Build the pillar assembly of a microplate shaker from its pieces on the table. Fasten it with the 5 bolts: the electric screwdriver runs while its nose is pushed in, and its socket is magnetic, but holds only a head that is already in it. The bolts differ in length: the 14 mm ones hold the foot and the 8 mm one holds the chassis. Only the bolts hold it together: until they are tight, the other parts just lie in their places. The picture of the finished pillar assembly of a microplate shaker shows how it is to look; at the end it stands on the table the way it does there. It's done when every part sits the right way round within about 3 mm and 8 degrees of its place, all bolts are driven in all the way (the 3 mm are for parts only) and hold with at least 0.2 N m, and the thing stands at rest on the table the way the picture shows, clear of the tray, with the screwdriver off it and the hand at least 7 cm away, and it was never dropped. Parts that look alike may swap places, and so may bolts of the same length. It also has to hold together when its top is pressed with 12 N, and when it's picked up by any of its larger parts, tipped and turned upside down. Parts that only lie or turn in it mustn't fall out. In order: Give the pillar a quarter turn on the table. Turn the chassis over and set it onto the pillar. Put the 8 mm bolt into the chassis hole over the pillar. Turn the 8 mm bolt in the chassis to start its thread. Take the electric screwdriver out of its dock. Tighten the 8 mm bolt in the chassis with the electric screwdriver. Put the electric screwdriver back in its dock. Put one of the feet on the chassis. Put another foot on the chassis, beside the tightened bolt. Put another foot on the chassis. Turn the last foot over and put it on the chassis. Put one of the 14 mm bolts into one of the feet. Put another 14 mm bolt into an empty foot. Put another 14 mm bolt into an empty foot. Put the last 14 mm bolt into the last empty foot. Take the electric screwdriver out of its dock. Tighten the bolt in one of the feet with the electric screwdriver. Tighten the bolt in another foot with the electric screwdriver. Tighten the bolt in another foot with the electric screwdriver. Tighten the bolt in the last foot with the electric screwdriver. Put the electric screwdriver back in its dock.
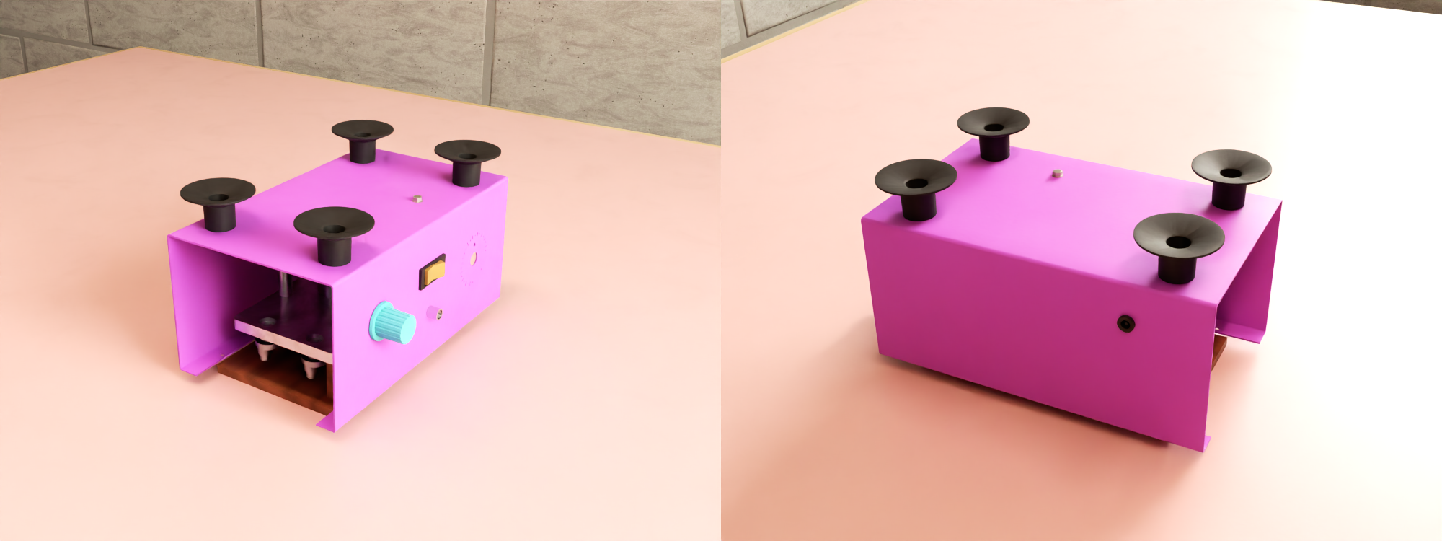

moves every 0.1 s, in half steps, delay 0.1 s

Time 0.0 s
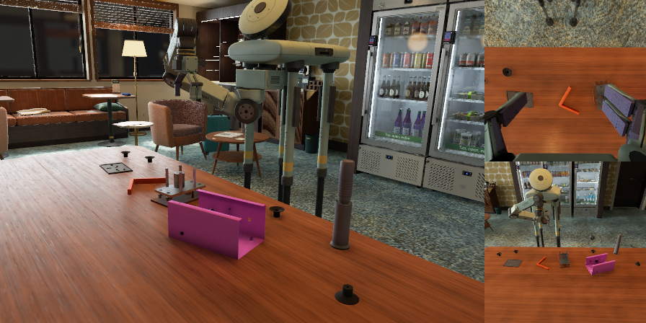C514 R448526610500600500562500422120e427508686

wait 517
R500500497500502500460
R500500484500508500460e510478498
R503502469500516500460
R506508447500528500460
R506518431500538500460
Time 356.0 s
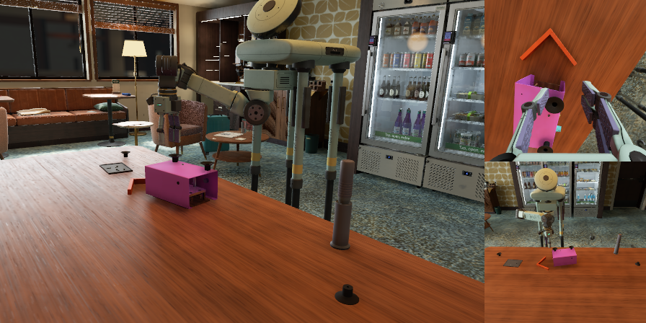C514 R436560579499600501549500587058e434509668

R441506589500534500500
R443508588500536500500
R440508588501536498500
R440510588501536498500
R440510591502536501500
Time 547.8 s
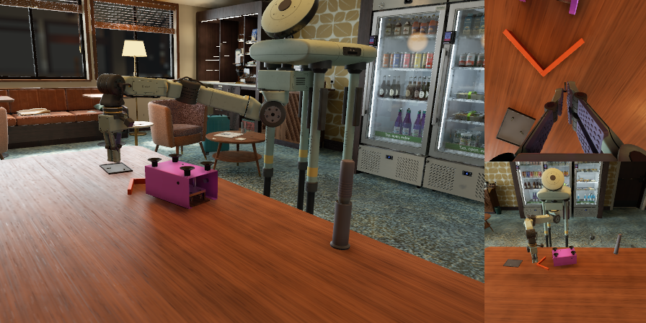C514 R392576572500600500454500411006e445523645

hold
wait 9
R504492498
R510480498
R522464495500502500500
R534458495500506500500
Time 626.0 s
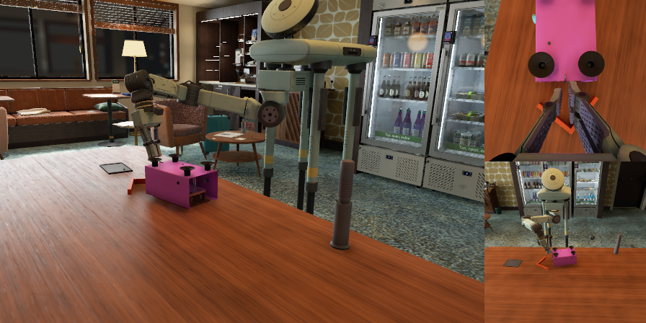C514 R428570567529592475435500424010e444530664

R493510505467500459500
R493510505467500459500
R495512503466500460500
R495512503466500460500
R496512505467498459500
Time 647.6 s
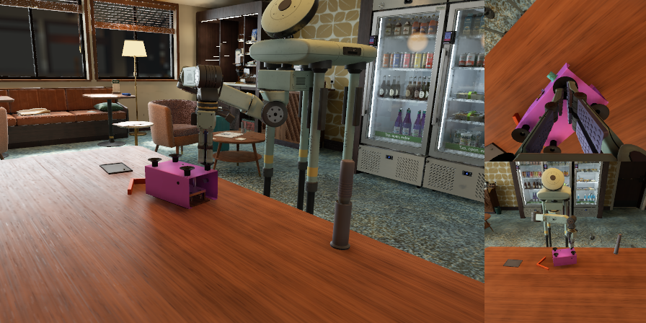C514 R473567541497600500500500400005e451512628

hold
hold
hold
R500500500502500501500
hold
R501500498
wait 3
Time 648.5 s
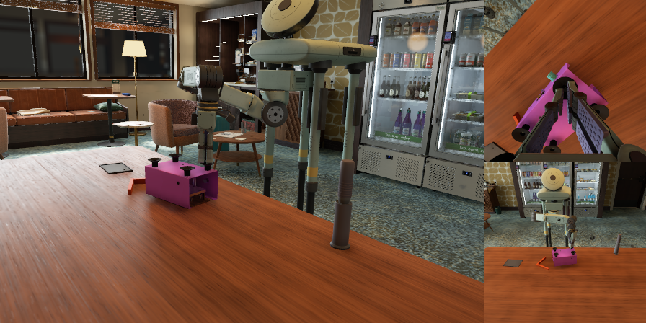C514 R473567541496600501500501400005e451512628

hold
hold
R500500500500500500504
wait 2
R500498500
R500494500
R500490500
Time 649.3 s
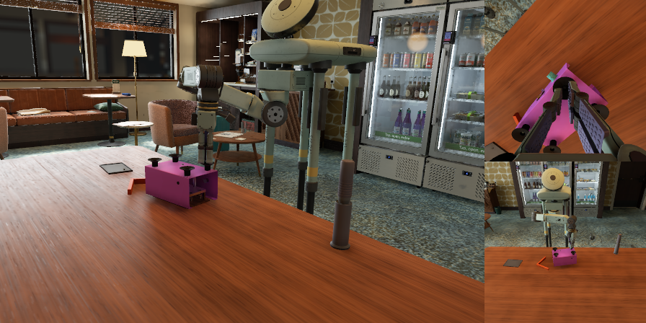C514 R473567541496600501500501400010e451512628

R500486500
R500482500
R500480500
R500484500
R500490500
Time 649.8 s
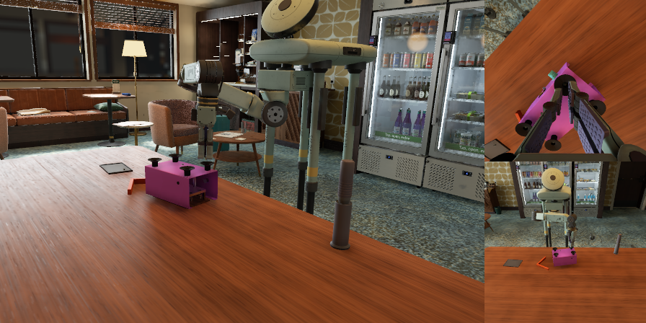C514 R473563541496600501500501400010e452510628

hold
R500498500
hold
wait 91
R500500500500500500516
R495496506500502500500
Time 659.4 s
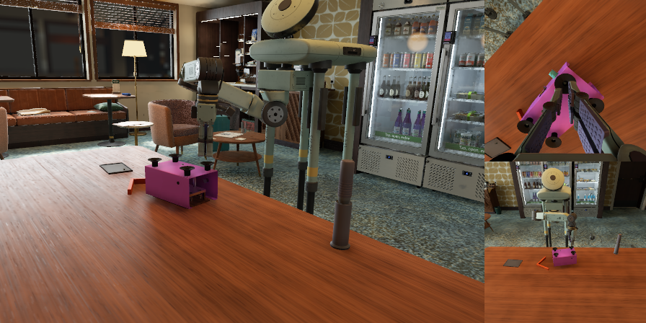C514 R473562541496600501500501400010e452509628

R484488515
R470484529500506500500
R453484542500512500500
R440490554500518500500
R431494565500520500500
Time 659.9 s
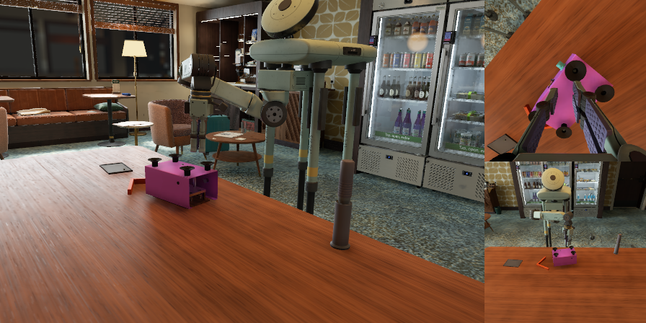C514 R466559548496600501494500400026e451508634

R424502569501522498500
R422508573501524498500
R423514571501526498500
R423516571500526500500
R424518569500526500500
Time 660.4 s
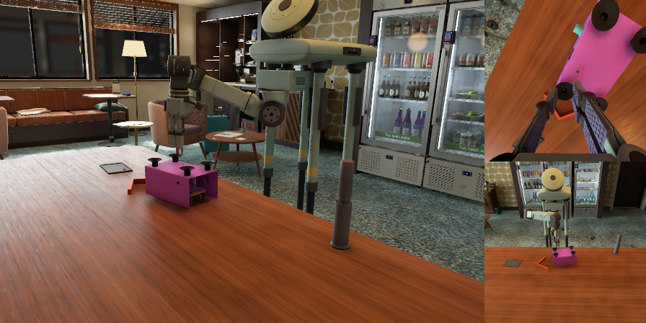C514 R446560566497600502473501404026e449510653

R426520568500526500500
R426520568500524500500
R423522571500526500500
R426524568500526500500
R427526566500524500500
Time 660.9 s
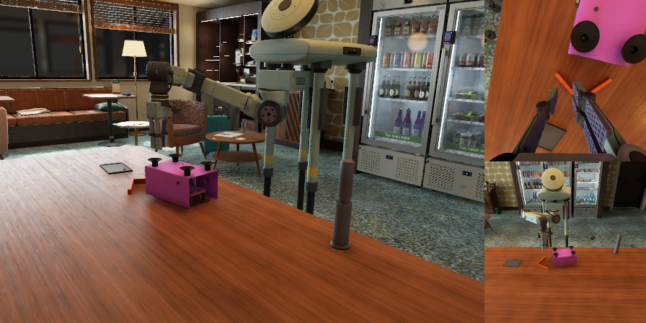C514 R427566585498600501452500412026e449514670

R426528568500524500500
R427528569500524500500
R427530569500526500500
R427532569500526500500
R427534566500524500500
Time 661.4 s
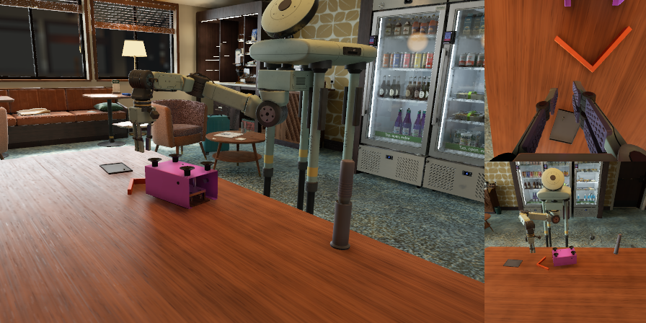C514 R408573603499600501433501426026e450519681

R427534566500522500500
R427536566500522500500
R428540565499522502500
R436542559499518502500
R444544552499516502500
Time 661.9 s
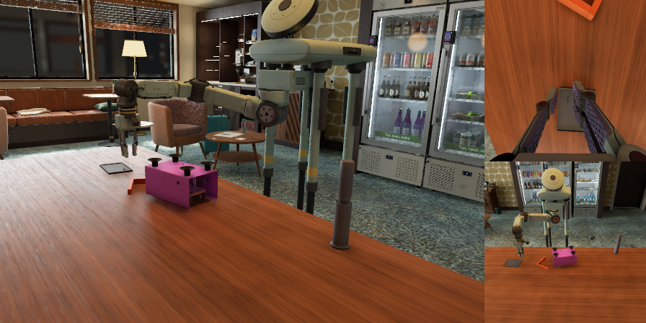C514 R389583620500600500420500440026e450525685

R460538537502510501500
R472530526502506501500
R484518513
hold
hold
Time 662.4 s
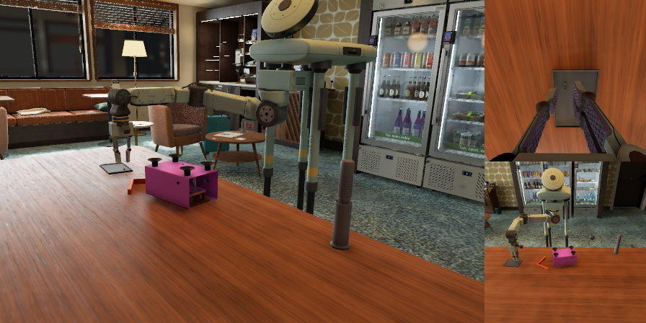C514 R381590628500600501416501446026e450530686

hold
hold
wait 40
R500502500500500500485
R500506500
R500512500500498500500
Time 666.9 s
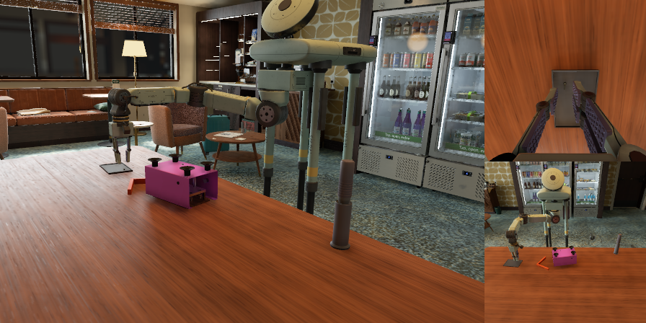C514 R381590627500600501416500446023e450530686

R500518500
R500522500
R500522500500498500500
R500520500
R502518501
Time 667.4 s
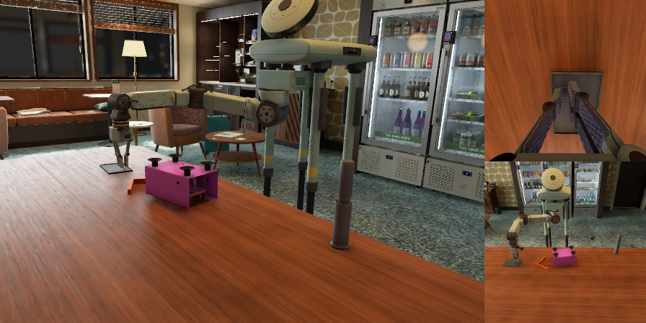C514 R381595627500600501417500444011e449532686

R502514501
R500510500
R500506500
R500504500
R500502500
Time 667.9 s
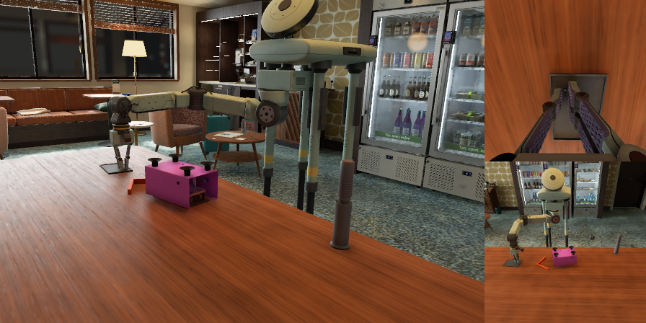C514 R381598627500600501417500444011e449534686

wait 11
R500502500500500500495
hold
hold
hold
hold
hold
hold
hold
hold
hold
hold
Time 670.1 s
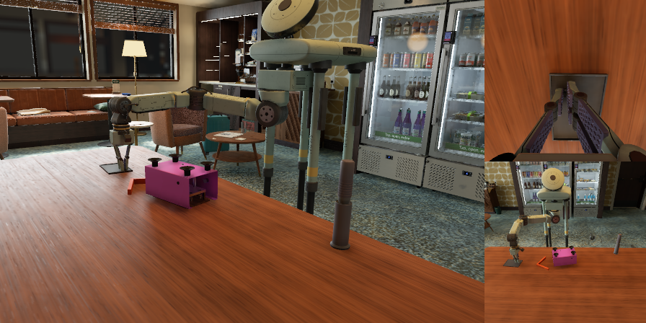C514 R381598627500600501417500444006e449534686

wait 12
R500498500
R505488494500504500500
R509474487500512500500
R518460476500522500500
R526452467500532500500
R531452461500542500500
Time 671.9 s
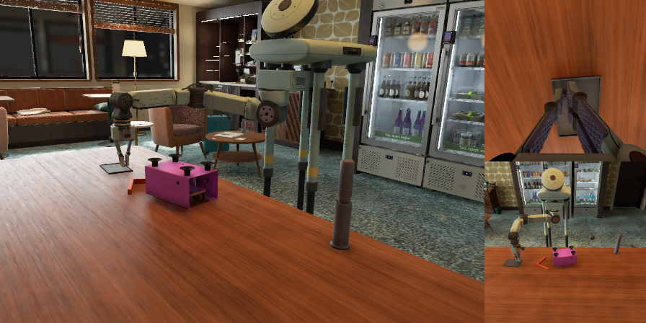C514 R384592624500600501411500454006e449531686

R536454455500552500500
R538460453500556500500
R538466453500556500500
R535472456500556500500
R535474456498558499500
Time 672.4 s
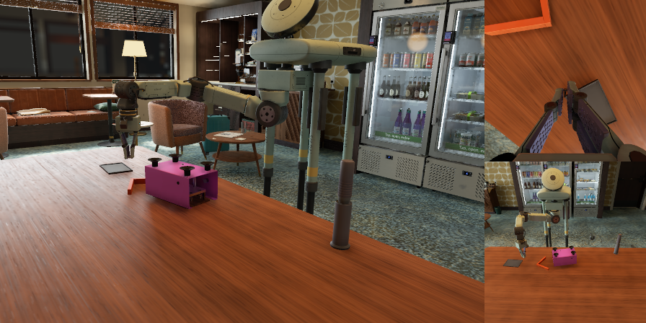C514 R393582612499600501400499499006e450523683

R534476458498558499500
R533476455498558499500
R534478458500556500500
R535480456501558498500
R534480458501558498500
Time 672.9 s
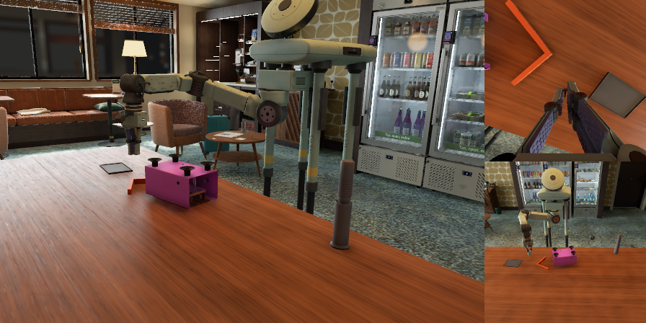C514 R402576601499600501413499549006e450517678

R535482456498558499500
R534482458500556500500e496496480
R534484458500556500500
R534486458500558500500e497498476
R534488458500556500500e494506476
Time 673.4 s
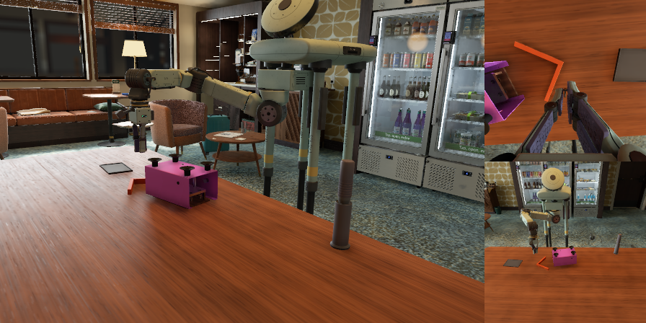C514 R411571590500600501448499586006e449513672

R535486456498558499500
R533486455498558499500
R534488458500558500500e499492470
R535490456500556500500e494510471
R535494456500556500500
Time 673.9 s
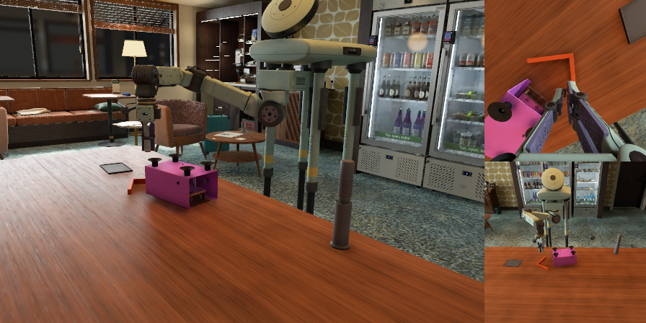C514 R420568578500600500498500600006e449511664

R535494456500556500500
R536494455500558500500
R536500455500556500500e496504465
R536508455500550500500e490522465
R532514459498542499500
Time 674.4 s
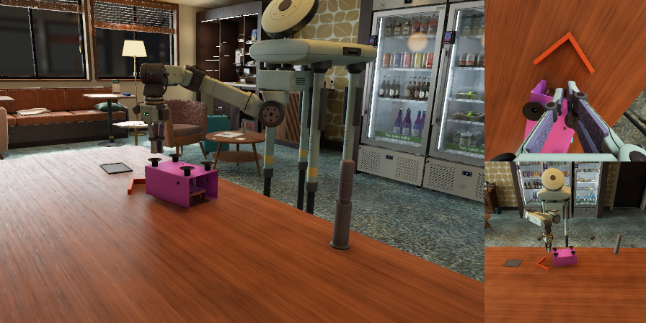C514 R429567566500600500547500589006e448511656

R523514470500530500500
R518514479500520500500
R509510489500510500500
hold
hold
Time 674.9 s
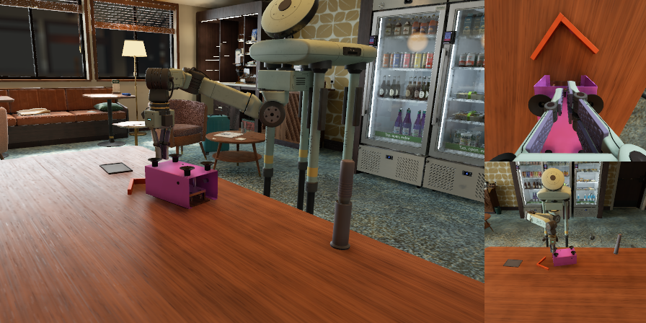C514 R434570560500600500564500577006e448513650

hold
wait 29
R498502499
R498506499500498500500
R500510497502496501500
R501510498502496501500
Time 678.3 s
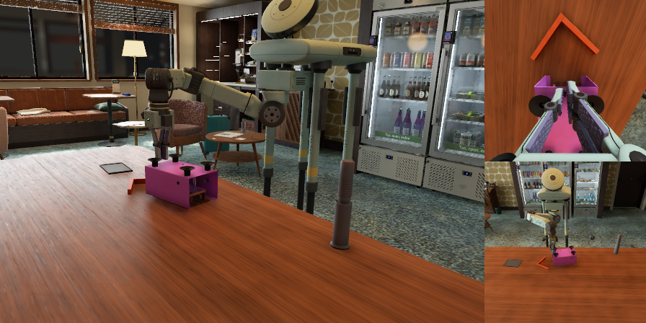C514 R433570560500600500563500578006e447513650

R500510500502496501500
R499510502
R500508500500498500500
hold
hold
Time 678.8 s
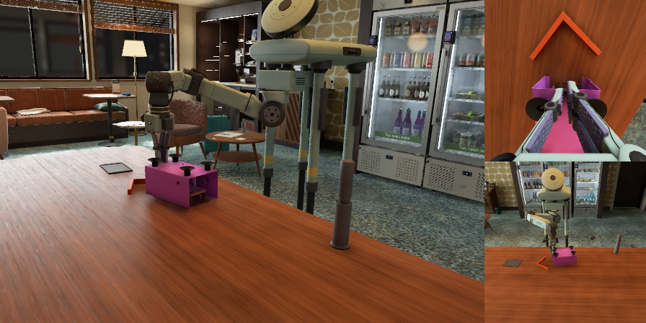C514 R434573560499600501561500579006e447514649

hold
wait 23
R500500500500500500504
hold
hold
R500498500
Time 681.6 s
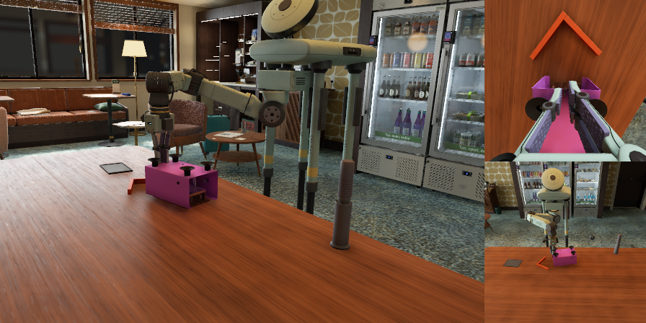C514 R434573560499600501561500580010e447514649

R500494500
R500490500
R500490500
R500490500
R500490500
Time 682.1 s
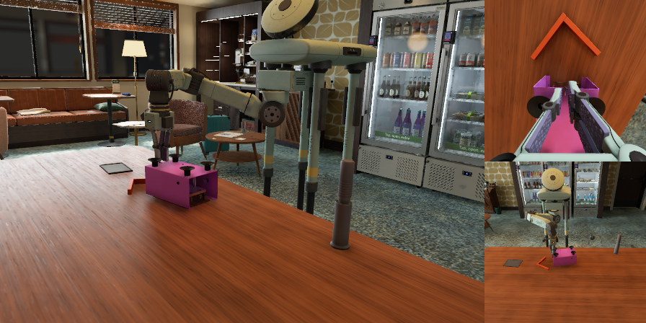C514 R433571560499600501561500580010e447513649

R500492500
R500494500
hold
hold
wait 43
R497500500502496501500
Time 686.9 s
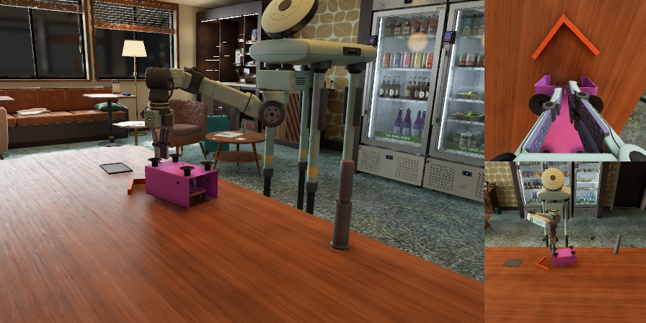C514 R433570560499600501561500580010e448512649

R493498505503490503500
R489496509505482507500
R487496512505472512500
R485498511507464517500
R485500511509456521500
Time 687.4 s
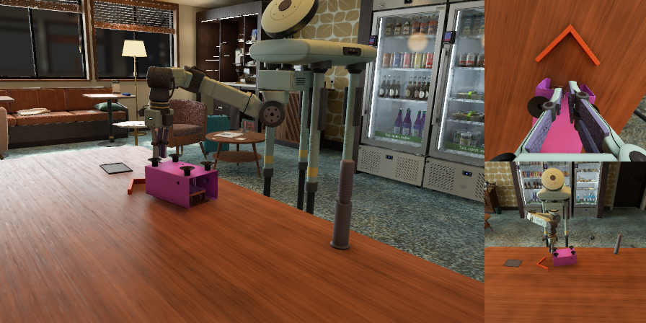C514 R431569562492600504547500588010e448511649

R487502510509452523500e499502510
R488504508506452524500e491522516
R489504506503452524500
R489504506502450525500
R490502505499450526500
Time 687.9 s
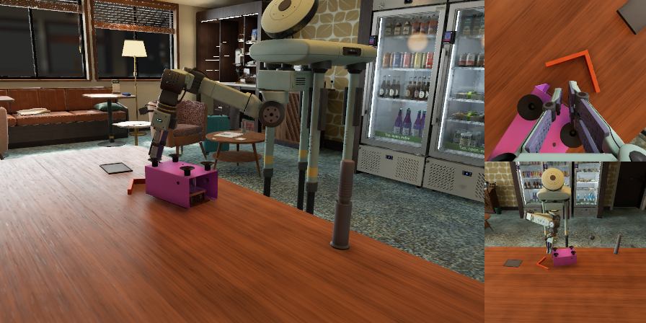C514 R428570564470595501506500600010e448513653

R492504503498452524500
R492504503496450523500
R492504503493450523500
R492504503490450523500
R493506502487452521500
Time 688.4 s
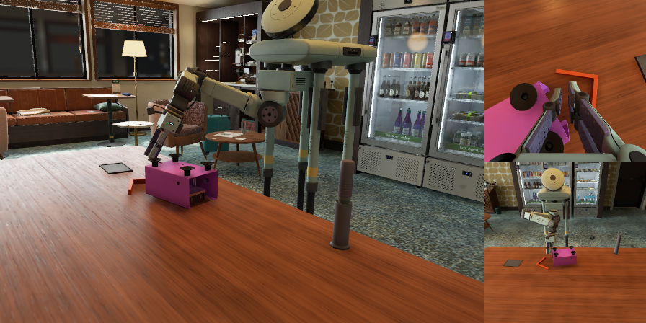C514 R425571565453586481461500592010e449513666

R494506500486452519500
R493506502486450519500
R496504502484450518500
R496506502481450516500
R496506502478450513500
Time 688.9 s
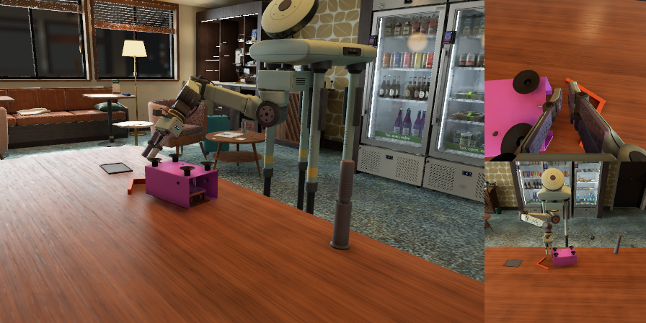C514 R424572566455574450426499567010e451522685

R497506503478450513500
R497504503477450512500
R499506502477450509500
R496506502476450506500e518572537
R496504502475452505500
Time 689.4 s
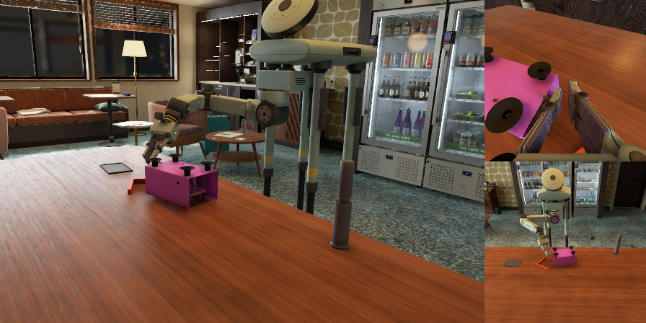C514 R424574566477557421404500528010e457537702

R496504502475452502500
R499508502476450500500
R503506500476448500500
R503506500476450498500
R502506501475448495500
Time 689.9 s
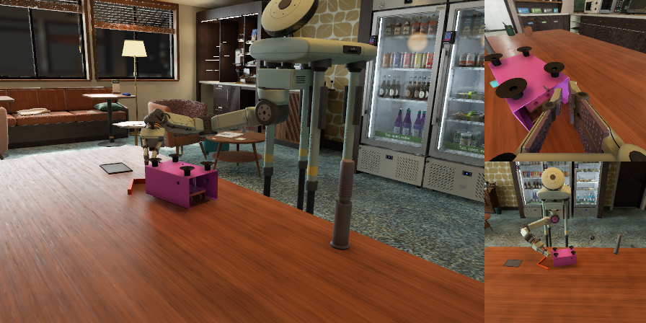C514 R423575567515538409401500484010e460567700

R502508501477448493500
R503508503477448490500
R503508503478450489500
R504508501481452489500
R506510500484456488500
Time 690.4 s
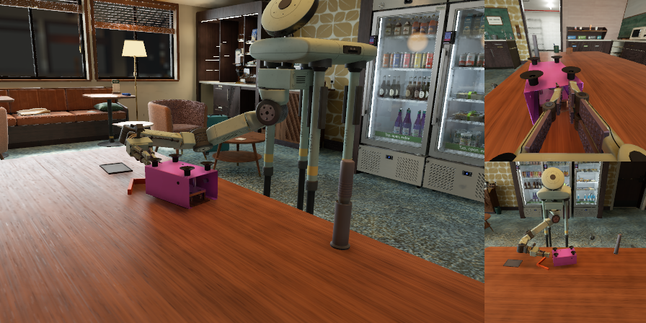C514 R424577568557516419418500442010e455580680

R507510498488464490500
R505508497492472491500e477486441
R503506497497482495500
R501504498
R501500498500496500500
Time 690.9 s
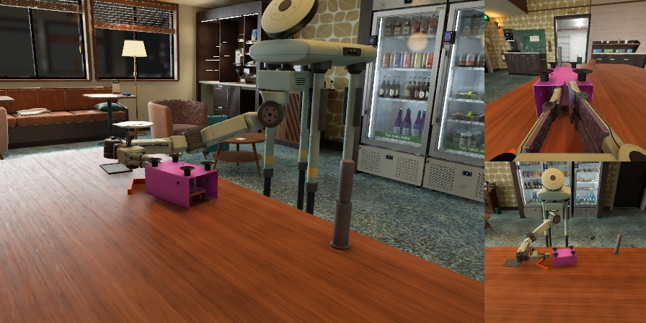C514 R425579567576504435435500424010e449578663

hold
hold
R500500500
hold
hold
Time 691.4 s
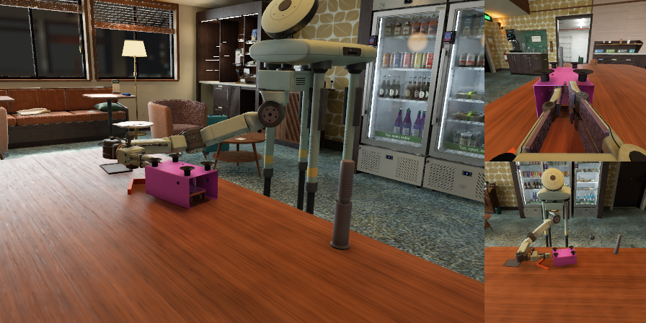C514 R425579567577504436436500423010e449578662

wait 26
R505500497
R509500492
R511500491
R512498489
R512498489
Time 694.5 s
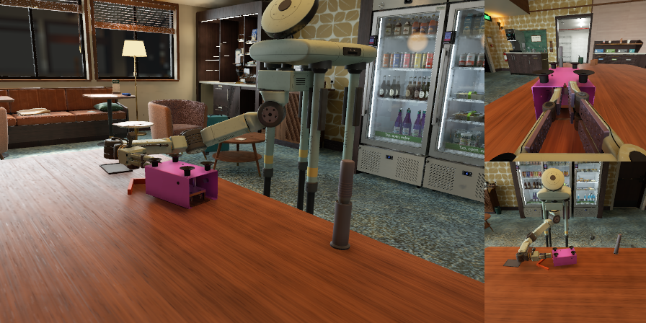C514 R427579566577504436436500423010e449578662

R511500491
R508500494
R505500497
hold
R501502498
